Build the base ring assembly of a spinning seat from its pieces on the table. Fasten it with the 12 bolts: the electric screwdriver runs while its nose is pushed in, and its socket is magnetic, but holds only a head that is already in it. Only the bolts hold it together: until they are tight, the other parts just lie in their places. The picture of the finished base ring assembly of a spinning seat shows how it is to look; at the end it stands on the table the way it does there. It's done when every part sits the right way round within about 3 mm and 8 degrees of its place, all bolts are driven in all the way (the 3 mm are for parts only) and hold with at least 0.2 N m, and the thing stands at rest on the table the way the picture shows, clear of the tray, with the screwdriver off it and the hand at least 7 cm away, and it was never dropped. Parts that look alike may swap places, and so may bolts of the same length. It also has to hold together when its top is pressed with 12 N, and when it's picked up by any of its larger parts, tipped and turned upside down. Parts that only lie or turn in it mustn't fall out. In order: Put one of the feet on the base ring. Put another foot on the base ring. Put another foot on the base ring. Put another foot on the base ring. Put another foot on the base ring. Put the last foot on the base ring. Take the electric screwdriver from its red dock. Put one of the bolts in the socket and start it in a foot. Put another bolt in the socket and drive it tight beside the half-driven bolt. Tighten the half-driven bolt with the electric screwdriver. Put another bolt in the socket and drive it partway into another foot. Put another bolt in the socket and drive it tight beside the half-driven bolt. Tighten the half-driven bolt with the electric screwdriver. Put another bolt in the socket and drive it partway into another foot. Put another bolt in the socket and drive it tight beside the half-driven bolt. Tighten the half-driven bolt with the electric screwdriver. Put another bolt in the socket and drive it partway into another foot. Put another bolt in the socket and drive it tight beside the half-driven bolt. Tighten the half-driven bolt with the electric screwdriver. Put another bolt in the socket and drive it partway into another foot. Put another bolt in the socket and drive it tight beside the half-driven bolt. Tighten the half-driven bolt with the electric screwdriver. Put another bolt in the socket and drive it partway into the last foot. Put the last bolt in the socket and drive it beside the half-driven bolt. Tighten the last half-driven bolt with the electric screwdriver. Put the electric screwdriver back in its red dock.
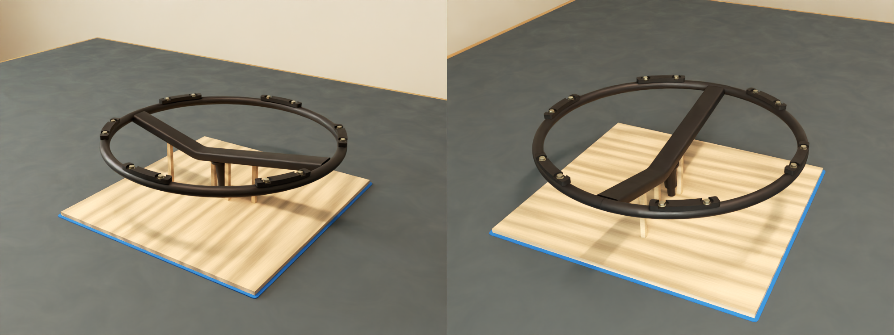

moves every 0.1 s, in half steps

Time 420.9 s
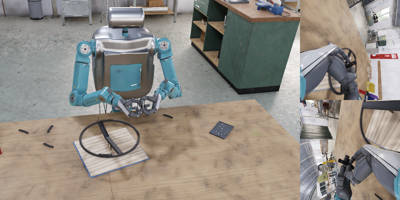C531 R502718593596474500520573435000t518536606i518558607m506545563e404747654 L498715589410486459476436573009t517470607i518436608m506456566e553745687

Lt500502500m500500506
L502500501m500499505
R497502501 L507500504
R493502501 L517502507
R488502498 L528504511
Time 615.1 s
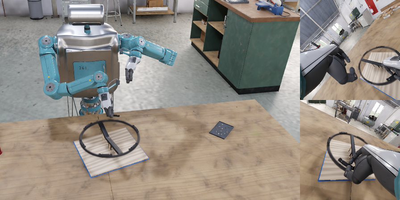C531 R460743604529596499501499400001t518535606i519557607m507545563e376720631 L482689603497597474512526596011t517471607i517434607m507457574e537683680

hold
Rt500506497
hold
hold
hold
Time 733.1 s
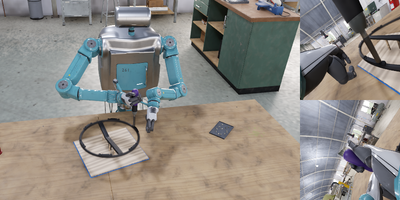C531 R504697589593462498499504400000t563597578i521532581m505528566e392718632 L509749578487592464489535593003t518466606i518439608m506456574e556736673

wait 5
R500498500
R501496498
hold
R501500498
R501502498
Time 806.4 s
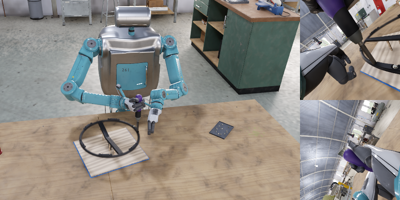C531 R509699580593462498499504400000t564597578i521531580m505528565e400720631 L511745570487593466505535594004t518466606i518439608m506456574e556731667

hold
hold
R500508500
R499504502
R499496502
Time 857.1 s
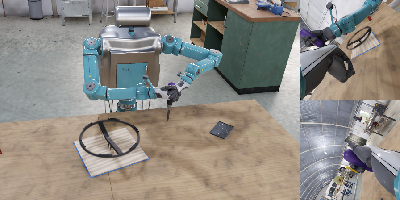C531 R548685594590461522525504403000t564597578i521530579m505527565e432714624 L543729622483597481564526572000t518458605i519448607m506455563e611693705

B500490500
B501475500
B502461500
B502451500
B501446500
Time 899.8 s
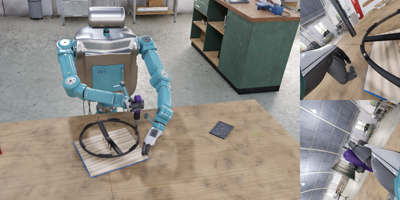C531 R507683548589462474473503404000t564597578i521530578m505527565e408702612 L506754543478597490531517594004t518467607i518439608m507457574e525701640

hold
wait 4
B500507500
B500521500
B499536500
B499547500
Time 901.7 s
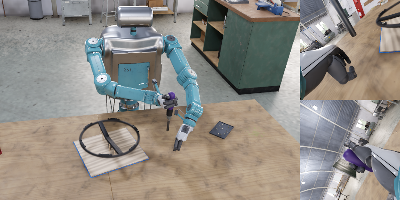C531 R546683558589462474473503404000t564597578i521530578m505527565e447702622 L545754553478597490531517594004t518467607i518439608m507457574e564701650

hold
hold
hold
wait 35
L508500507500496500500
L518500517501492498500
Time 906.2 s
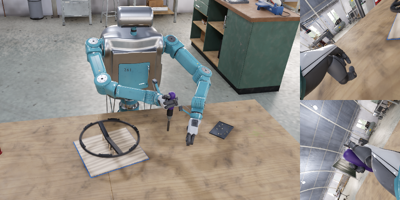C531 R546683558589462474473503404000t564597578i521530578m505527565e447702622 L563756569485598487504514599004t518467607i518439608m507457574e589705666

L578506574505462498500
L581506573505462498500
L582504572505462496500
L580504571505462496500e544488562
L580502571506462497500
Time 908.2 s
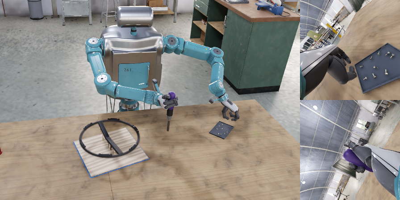C531 R546683558589462474473503404000t564597578i521530578m505527565e447702622 L634761631508600496412509546004t518467607i518439608m507457574e615694715

hold
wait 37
L499504497500502500500
L498512495500504500500
L497522489500506500500
L494534481499508497500
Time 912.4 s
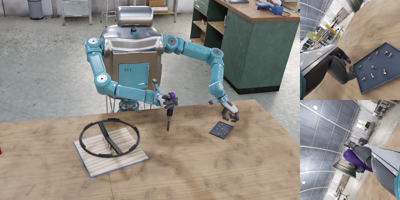C531 R546683558589462474473503404000t564597578i521530578m505527565e447702623 L633763630508600496413509549004t518467607i518439608m507457574e615696714

L493540480499508497500
L496536486498506499500
L498528495
L499520497
L500512500
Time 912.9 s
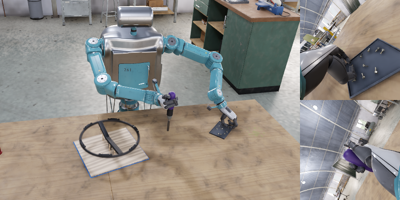C531 R546683558589462474473503404000t564597578i521530578m505527565e447702623 L632772626509599495415510552004t518467607i518439608m507457574e614700711

hold
hold
hold
Lt499500500
hold
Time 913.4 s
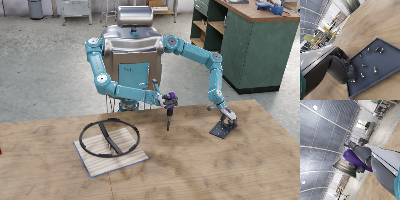C531 R546683558589462474473503404000t564597578i521530578m505527565e447702623 L632772626509599494415510552004t518467606i518439608m507457574e613701711

hold
hold
hold
Lt500500501
hold
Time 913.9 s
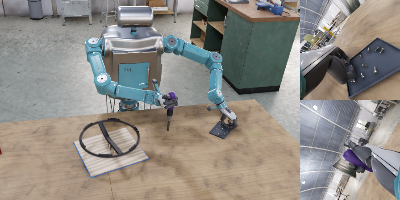C531 R546683558589462474473503404000t564597578i521530578m505527565e447702623 L632772626509599495415510552003t517466606i518439608m507457574e613701711

hold
Lt500501501
hold
hold
hold
hold
hold
hold
hold
hold
hold
Lt500502501
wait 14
L500502500
L500504500
hold
L500506500t500500501i500501500
Lt500499500
Lt500497499i500503499m500500498
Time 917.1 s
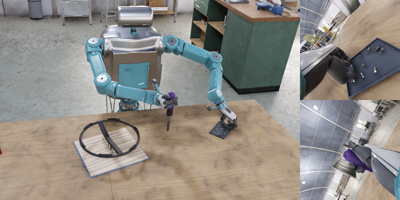C531 R546683558589462474473503404000t564597578i521530578m505527565e447702623 L632772626509599494415510552003t517466606i518440608m507457574e613701711

Lt501496498i501504498m500500497
Lm500500497
Lm500500497
Lt500499500i500501500m500500497
L500504500t500499500i500501500m500500497
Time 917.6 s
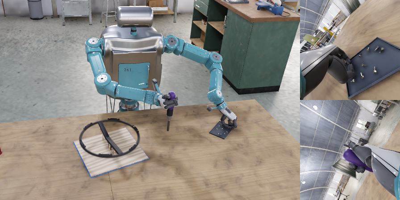C531 R546683558589462474473503404000t564597578i521530578m505527565e447702623 L633773626509599494415510552000t518462604i519444606m507457569e613701711

Lt500499500i500501500m500500497
L499506502t500499500i500501500m500500497
Lm500500497
Li500501501m500500497
Lt500499501m500499498
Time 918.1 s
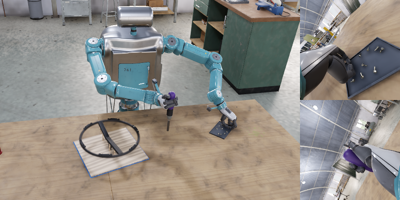C531 R546683558589462474473503404000t564597578i521530578m505527565e447702623 L633773626509599494416511552000t518461604i519445606m507456564e613701711

Li500502500
Lt500499500m500499499
Lt500499500i500502500
Lt500499500
Li500502500
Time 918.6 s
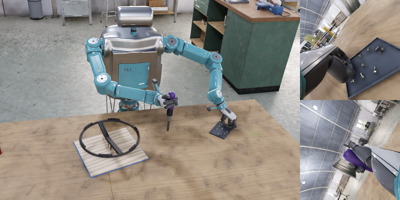C531 R546683558589462474473503404000t564597578i521530578m505527565e447702623 L633773626509599494416511552000t518460604i519446606m507455563e613701711

L499508502
Lt500499500
L499506502
Lt500498500
hold
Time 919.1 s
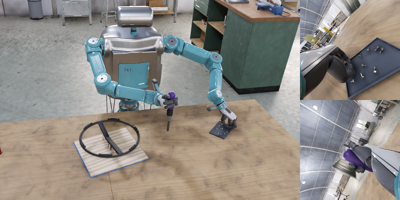C531 R546683558589462474473503404000t564597578i521530578m505527565e447702623 L633773626509599494416511552000t518459605i519446606m507455563e613701711

Li500503499
hold
Le476570523
hold
Lt500498499
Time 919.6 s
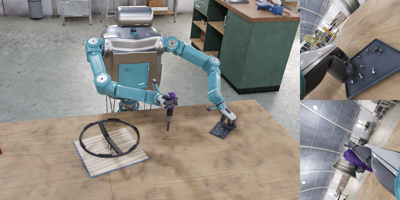C531 R546683558589462474473503404000t564597578i521530578m505527565e447702622 L632772626509599494416511553000t518459605i519446607m507455563e611708713

L505498507
L501486503
L499472502501502498500
L497464501500504496500
L493466505502506492500
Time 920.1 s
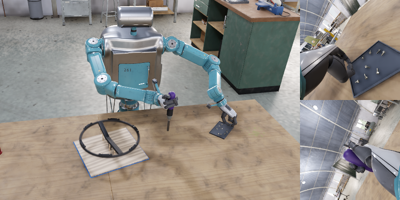C531 R546683558589462474473503404000t564597578i521530578m505527565e447702622 L632767627511599495417512554000t518459605i519446607m507455563e611707715

L485468510503510486500
R503492504500498500500 L475474516504516480500
R504482509498496499500 L472480519505520473500
R508466518496492498500 L467482519506522472500
R515448526496488495500 L464482517507524470500
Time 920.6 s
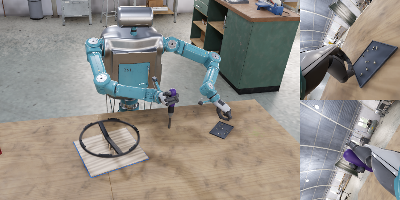C531 R548678561589460479477502403000t564597578i521530578m505527565e447702622 L626760631531595496431526568000t518459605i519446607m507455563e613703719

R518428535495484493500 L461484513507524470500
R521414541493480492500e500466491 L460484510507524470500
R522410544491478491500 L457482508507524470500
R523408546490478493500 L456482506507524470500
R522412548492478493500e505460491 L455482503506522472500
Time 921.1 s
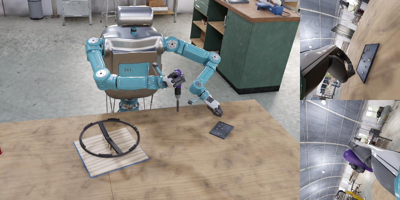C531 R553655573587451498496496400000t564597578i521530578m505527565e447694620 L615755633555583492457537583000t518459605i519446607m507455563e613704720

R522414553492476493500 L453480499505522471500
R524414556493476496500 L451480494505524469500
R527414560493474496500 L449480489507524470500
R527418564494472499500e512456499 L447482485507524470500
R526426566495472502500 L446484482505524469500
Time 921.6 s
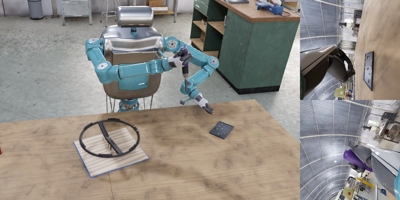C531 R559633590583449522519490402000t564597578i521530578m505527565e450684620 L602749630574565482487540591000t518459605i519446607m507455563e610710717

R525448568494472506500 L443484478505524469500
R525476568495472509500 L442482478506524472500e486522472
R524512561496476512500 L439484474506524472500
R523542551500482513500 L438484471505524469500
R517574532503492515500e488514496 L436486467505524469500
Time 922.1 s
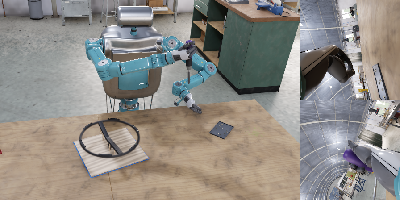C531 R565634607581456539540491409000t564597578i521530578m505527565e451679620 L587744622584544468518533592000t518459605i519446607m507455563e606717710

R512592516504498514500e486528497 L436486463507522470500
R504602500503504511500 L433488459507524470500
R502602492504508509500e490548501 L432490458505524471500
R499602486505512507500e493552505 L432492458505524471500
R496602482506514506500e493558508 L432492458507524470500
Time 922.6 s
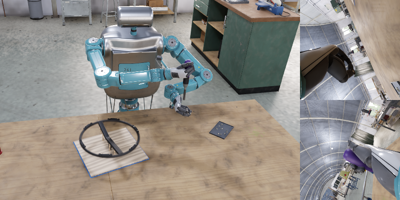C531 R566662605587461532534499406000t564597578i521530578m505527565e448691620 L569740611585523452545519587000t518459605i519446607m507455563e599724698

R491598479505514503500e492562511 L432496457507524470500e476506453
R485590481505512503500 L431498451506524472500
R483574486504510502500e489548512 L429498450506524472500t500497499
R484556491502508501500 L425502453507524470500
R488536498e490522506 L432502458506524472500
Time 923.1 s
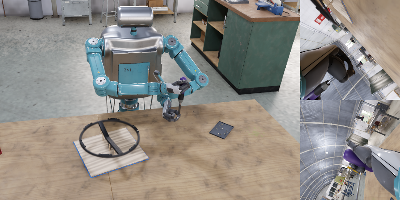C531 R563682601589461522525502403000t564597578i521530578m505527564e445706623 L550739597576504435565498576000t518459605i519446607m507455563e590726685

R490518501 L439502465504522475500
R495506502 L455500473502516483500i501503499
L469500481503510490500
L485500490503506495500
hold
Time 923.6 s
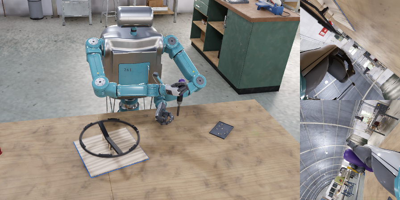C531 R562684601589461522525502403000t564597578i521530578m505527564e444707623 L541739591569497427572488568000t518459605i520446607m507455563e586725679

R501498503500500500500 Li500503498
hold
R500500500 Lt501497498
hold
hold
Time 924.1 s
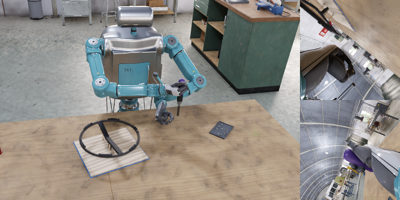C531 R562684601589460522525502403000t564597578i521530578m505527564e444708624 L541739591569497427572488568000t518459605i519446607m507455563e586725679

R500498500
hold
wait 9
R496498498
R484496491
R468498483
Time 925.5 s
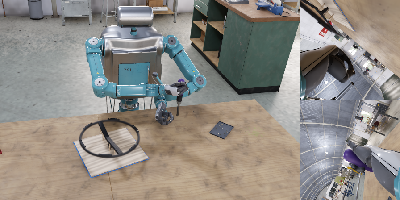C531 R560683600589460522525502403000t564597578i521530578m505527564e442708623 L541739591569497427572488568000t518459605i519446607m507455563e586725679

R457504479
R457512479e460506494
R471518487
R488518493
R496510498 L500500500
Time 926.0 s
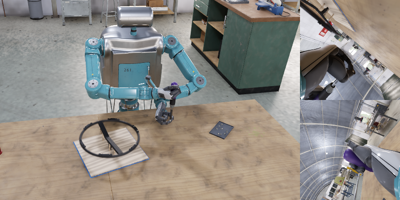C531 R552687596589461522525503403000t564597578i521530578m505527564e435710623 L541739591569497427572488568000t518459605i519446607m507455563e586725679

hold
R500500500
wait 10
L500498500
R499500497
R499504497
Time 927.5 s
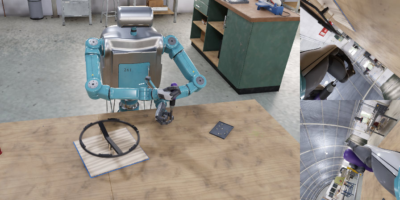C531 R552687596589460522525502403000t564597578i521530578m505527564e434711623 L541739591569497427572488568000t518459605i519446607m507455563e586725679

R501508498
R502512501
R504514502
R504516502 Li501503499
R502516501
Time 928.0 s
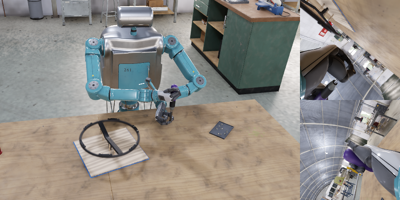C531 R552690596589461522525502403000t565596578i521530578m505527564e435713624 L541740591569497427572488568000t519459605i519446607m507455563e586725679

R500512500 Lt499496498
R499502502 Li500504498
R497494501
R496488500
R496486500
